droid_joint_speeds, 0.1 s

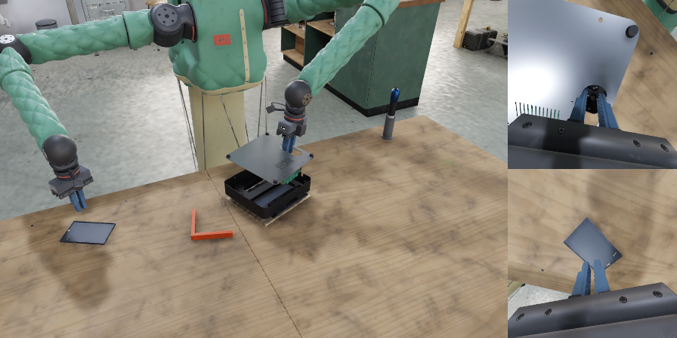R joints 45 90 -63 106 -95 72 -14, 582 -686 114, 0 1 -100, 50 -87 -1, 8. L joints 113 24 -129 114 -76 48 -73, 651 -3 177, -4 -14 -99, -49 86 -10, 20. Torso joints 700. Camera 1693 -548 913, -76 31 -57, 39 92 -2

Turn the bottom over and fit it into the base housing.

[0.00, -0.01, 0.00, 0.00, -0.04, 0.01, -0.01, 0.92, -0.26, -0.11, 0.05, 0.01, -0.52, 0.36, 0.00, 0.67, 0.004]
